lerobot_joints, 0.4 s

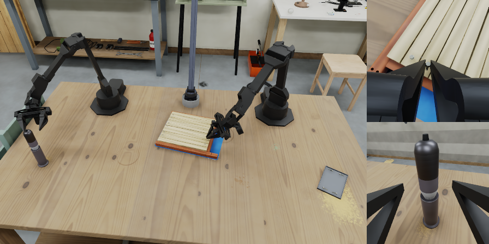R joints -49 11 119 92 64 52, 473 -665 165, 91 33 -26, 34 -94 0, 60. L joints 42 11 119 54 28 -77, 335 113 58, 10 -61 -78, -97 -23 5, 6. Camera 1300 84 1005, -74 -7 -66, -10 100 0
{"right_j1.pos": -49.0, "right_j2.pos": 11.4, "right_j3.pos": 118.6, "right_j4.pos": 91.6, "right_j5.pos": 64.5, "right_j6.pos": 52.4, "right_grip.pos": 91, "left_j1.pos": 42.4, "left_j2.pos": 10.9, "left_j3.pos": 119.3, "left_j4.pos": 53.6, "left_j5.pos": 28.5, "left_j6.pos": -76.9, "left_grip.pos": 9}

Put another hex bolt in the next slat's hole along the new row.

{"right_j1.pos": -49.0, "right_j2.pos": 11.4, "right_j3.pos": 118.6, "right_j4.pos": 91.6, "right_j5.pos": 64.5, "right_j6.pos": 52.4, "right_grip.pos": 91, "left_j1.pos": 42.5, "left_j2.pos": 11.6, "left_j3.pos": 119.0, "left_j4.pos": 53.9, "left_j5.pos": 28.2, "left_j6.pos": -77.0, "left_grip.pos": 2}
